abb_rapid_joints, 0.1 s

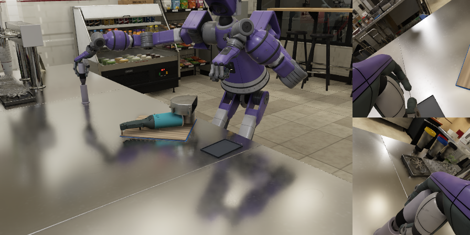R joints 78 73 -34 58 47 -66 43, 497 -707 173, 4 -2 -100, 49 -87 4, 29, tips 16 22 124, 24 65 125, 7 66 126, -10 43 55. L joints 77 47 -21 120 56 -102 30, 510 230 258, 0 -1 -100, -98 18 0, 7, tips 17 -31 107, 18 -63 108, 6 -43 74, -10 -40 66. Torso joints 390. Base. Camera 1578 892 572, -72 -60 -34, -63 77 -2
T_ROB_R: MoveAbsJ [77.9,72.9,-34.4,57.8,47.3,-66.0,43.2], vmax, fine, tool0;
T_ROB_R: g_MoveTo 29.0;
T_ROB_R: Set_thumb [15.7,21.6,124.4];
T_ROB_R: Set_index [23.9,65.1,125.0];
T_ROB_R: Set_middle [7.3,66.1,125.6];
T_ROB_R: Set_ring [-10.0,43.1,55.5];
T_ROB_L: MoveAbsJ [76.6,47.5,-20.7,120.3,55.5,-101.6,30.1], vmax, fine, tool0;
T_ROB_L: g_MoveTo 6.7;
T_ROB_L: Set_thumb [17.4,-31.2,106.6];
T_ROB_L: Set_index [17.7,-62.5,108.0];
T_ROB_L: Set_middle [6.4,-43.4,73.8];
T_ROB_L: Set_ring [-9.7,-40.0,66.2];
Set_torso [389.9];
Set_base [0.0,0.0,0.0];

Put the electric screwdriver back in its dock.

T_ROB_R: MoveAbsJ [77.9,72.6,-34.4,57.6,47.0,-65.9,43.3], vmax, fine, tool0;
T_ROB_R: g_MoveTo 14.3;
T_ROB_R: Set_thumb [18.1,52.6,114.4];
T_ROB_R: Set_index [21.1,49.4,120.1];
T_ROB_R: Set_middle [6.4,51.3,119.0];
T_ROB_R: Set_ring [-10.0,42.9,55.6];
T_ROB_L: MoveAbsJ [76.5,47.5,-20.6,120.3,55.6,-101.5,30.1], vmax, fine, tool0;
T_ROB_L: g_MoveTo 7.1;
T_ROB_L: Set_thumb [17.3,-30.4,106.7];
T_ROB_L: Set_index [18.1,-62.0,108.1];
T_ROB_L: Set_middle [6.4,-43.7,73.5];
T_ROB_L: Set_ring [-9.7,-39.9,66.2];
